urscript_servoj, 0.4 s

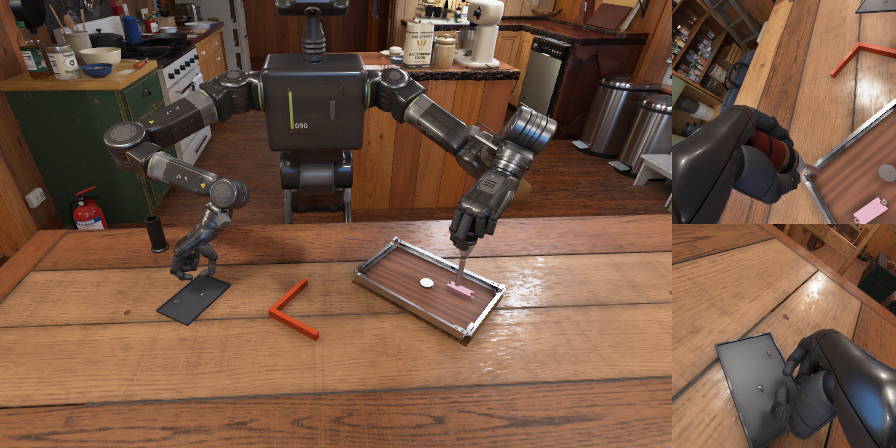R joints 75 50 -92 112 41 -104 146, 467 -290 41, 20 4 -98, 21 -98 0, 4, tips 17 33 106, 18 61 108, 6 43 74, -10 40 66, -21 39 59. L joints 67 38 -26 75 74 -94 -33, 582 290 222, -1 0 -100, -61 79 1, 27, tips 15 -26 124, 23 -68 126, 5 -68 125, -10 -43 56, -22 -42 51. Torso joints 250. Base. Camera 1194 1 658, -84 5 -54, 5 100 0
servoj([1.3101, 0.8640, -1.6091, 1.9614, 0.7201, -1.8071, 2.5485]) # right
rq_move(243) # right
set_thumb([0.017, 0.033, 0.106]) # right
set_index([0.018, 0.061, 0.108]) # right
set_middle([0.006, 0.043, 0.074]) # right
set_ring([-0.010, 0.040, 0.066]) # right
set_little([-0.021, 0.039, 0.059]) # right
servoj([1.1648, 0.6717, -0.4545, 1.3146, 1.2894, -1.6362, -0.5682]) # left
rq_move(183) # left
set_thumb([0.015, -0.026, 0.124]) # left
set_index([0.023, -0.068, 0.126]) # left
set_middle([0.005, -0.068, 0.125]) # left
set_ring([-0.010, -0.043, 0.056]) # left
set_little([-0.022, -0.042, 0.051]) # left
set_torso([0.250])
set_base([0.000, 0.000, 0.0000])

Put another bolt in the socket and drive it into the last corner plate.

servoj([1.2948, 0.8164, -1.6016, 1.9180, 0.7352, -1.8414, 2.6352]) # right
set_index([0.018, 0.061, 0.107]) # right
set_ring([-0.010, 0.041, 0.066]) # right
rq_move(222) # left
set_thumb([0.018, -0.060, 0.110]) # left
set_index([0.021, -0.050, 0.120]) # left
set_middle([0.005, -0.052, 0.118]) # left
